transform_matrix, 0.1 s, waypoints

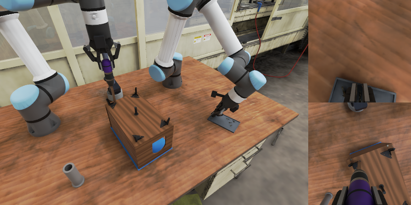R 270 -66 1124, 0 1 -100, 27 96 1, 34. L 477 417 790, -36 -23 -91, -54 84 0, 8. Camera 861 -183 1394, -67 38 -64, 50 87 -2
right matrix: -0.962 0.274 0.000 0.270 0.274 0.962 0.006 -0.066 0.002 0.006 -1.000 1.124; gripper: 0.034
left matrix: -0.764 -0.538 -0.358 0.477 -0.487 0.843 -0.227 0.417 0.424 0.001 -0.906 0.790; gripper: 0.008

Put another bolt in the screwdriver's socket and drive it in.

right matrix: -0.960 0.280 -0.001 0.270 0.280 0.960 0.007 -0.066 0.003 0.006 -1.000 1.123; gripper: 0.024
left matrix: -0.759 -0.543 -0.359 0.477 -0.490 0.840 -0.234 0.417 0.429 -0.002 -0.903 0.791; gripper: 0.009
